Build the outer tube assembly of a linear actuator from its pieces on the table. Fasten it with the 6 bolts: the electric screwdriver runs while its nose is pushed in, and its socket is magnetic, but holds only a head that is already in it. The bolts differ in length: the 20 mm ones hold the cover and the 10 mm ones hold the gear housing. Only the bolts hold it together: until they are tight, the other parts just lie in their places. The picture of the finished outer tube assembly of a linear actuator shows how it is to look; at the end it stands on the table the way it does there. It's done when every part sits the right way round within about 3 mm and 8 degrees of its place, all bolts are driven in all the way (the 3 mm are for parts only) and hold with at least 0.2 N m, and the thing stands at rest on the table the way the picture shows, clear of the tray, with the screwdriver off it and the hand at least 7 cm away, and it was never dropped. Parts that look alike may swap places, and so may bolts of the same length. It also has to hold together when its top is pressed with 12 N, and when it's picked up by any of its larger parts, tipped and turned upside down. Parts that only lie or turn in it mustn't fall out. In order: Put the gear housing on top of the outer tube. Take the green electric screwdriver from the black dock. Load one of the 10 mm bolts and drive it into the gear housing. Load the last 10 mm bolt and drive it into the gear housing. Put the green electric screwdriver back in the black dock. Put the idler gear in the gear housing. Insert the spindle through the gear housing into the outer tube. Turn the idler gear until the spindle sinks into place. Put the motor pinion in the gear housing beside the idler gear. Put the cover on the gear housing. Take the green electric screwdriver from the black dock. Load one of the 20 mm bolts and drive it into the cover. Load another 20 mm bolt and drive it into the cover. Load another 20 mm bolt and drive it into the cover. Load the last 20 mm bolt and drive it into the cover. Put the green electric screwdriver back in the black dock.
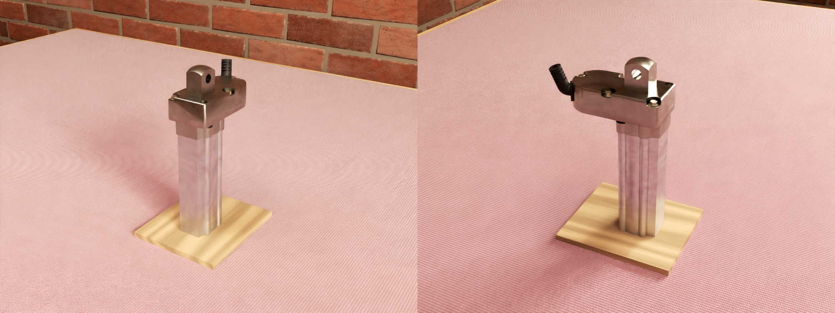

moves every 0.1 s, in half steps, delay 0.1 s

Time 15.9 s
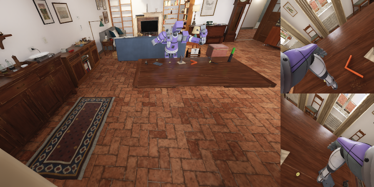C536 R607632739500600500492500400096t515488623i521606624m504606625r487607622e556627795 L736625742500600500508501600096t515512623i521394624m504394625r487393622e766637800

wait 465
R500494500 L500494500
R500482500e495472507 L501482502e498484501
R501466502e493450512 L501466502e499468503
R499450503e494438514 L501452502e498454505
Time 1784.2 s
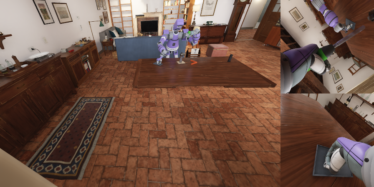C536 R570705730501600497410500456000t518541605i519554607m507544564r490543556e584646818 L672599725455510411589491454000t514461623i518453624m507460576r490461573e734640802

hold
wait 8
Rt500502500
hold
hold
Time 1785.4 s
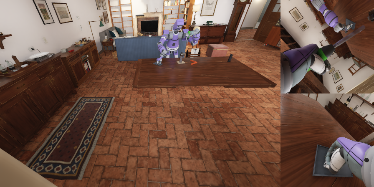C536 R570705730501600497410500456000t518541605i519554607m507544564r490543556e584646818 L672599725455510411589491454000t514461623i518453624m507460576r490461573e734640802

hold
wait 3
Ri500496498
hold
hold
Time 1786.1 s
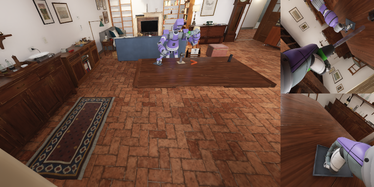C536 R570705730501600497410500456000t518541605i519554607m507544564r490543556e584646818 L672599725455510411589491454000t514461623i518453624m507460576r490461573e734640802

hold
hold
hold
hold
hold
hold
hold
hold
Rt501502500
hold
hold
hold
hold
hold
hold
hold
Ri501496497
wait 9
R500494500 L493500504
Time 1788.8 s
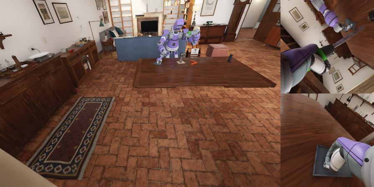C536 R570704730501600497410500456000t518541606i519554607m507544564r490543556e584646818 L672599725455510411589491454000t514461623i518453624m507460576r490461573e734640802

R500476500 L481504512502498499500
R500450500 L466508521502496499500
R501426502499498503500 L451510531500494500500
R509412505497492508500t500503498 L435512539500492500500
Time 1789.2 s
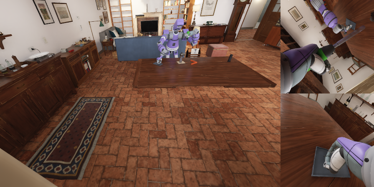C536 R570699730501600497410500456000t518540607i519553606m507544564r490543556e582644818 L668600727457511411589491456000t514461623i518453624m507460576r490461573e733642802

R521412507492482515500t500504498i500498500 L426516543502492499500
R500500500500500500500 L500498500502500499500
Rt500503498
Rt500503498
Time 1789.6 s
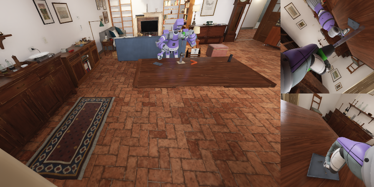C536 R571687731497600494413494452000t518542606i519552607m507544564r490543556e578641820 L658602733460511409591491459000t514461623i518453624m507460576r490461573e730645803

hold
hold
hold
L502500499
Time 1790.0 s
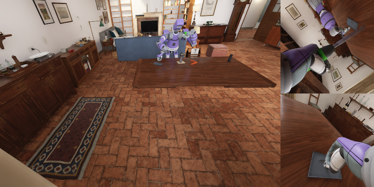C536 R571690730499600495411497454000t518542606i519552607m507544564r490543556e579641819 L661601731459511409591491458000t514461623i518453624m507460576r490461573e731644803

hold
hold
hold
hold
hold
hold
hold
hold
hold
hold
hold
hold
hold
hold
hold
hold
hold
hold
hold
hold
hold
hold
hold
hold
hold
hold
hold
hold
hold
hold
hold
hold
hold
hold
hold
hold
hold
hold
hold
hold
hold
hold
hold
hold
hold
hold
hold
hold
hold
hold
hold
hold
hold
hold
hold
hold
hold
hold
hold
hold
hold
hold
hold
hold
hold
hold
hold
hold
hold
hold
hold
hold
hold
hold
hold
hold
hold
hold
hold
hold
hold
hold
hold
hold
hold
hold
hold
hold
hold
hold
Lt509474488
hold
hold
hold
hold
hold
hold
hold
hold
hold
hold
hold
hold
Lt508474488
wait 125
R498500501500498500500
R495498503500494500500t500500499i500500499m500500502r500499503
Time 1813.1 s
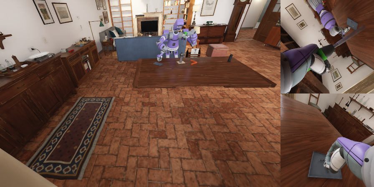C536 R571690730499600496411497454000t518542606i519552607m507544564r490543556e579641819 L661601731459511409591491458000t514461623i518453624m507460576r490461573e731645803

R489496505500488500500t499495500i499504501m500500504r500499505
R483496506500480500500t499493501i499507501m500499509r500497507
R481496507501474497500t500494501r500498507
R477494507501470497500
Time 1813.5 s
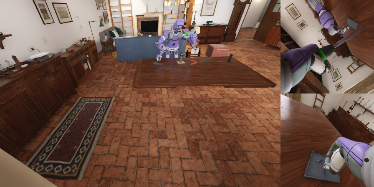C536 R568689731499600496417497444000t517537606i518558607m507543570r490541562e576642821 L661601731459511409591491458000t514461623i518453624m507460576r490461573e731645803

R475492508499468498500t500498500m500500502
R473496509499466498500m500500502
R476504510502466499500
R482520504502472499500e480498519
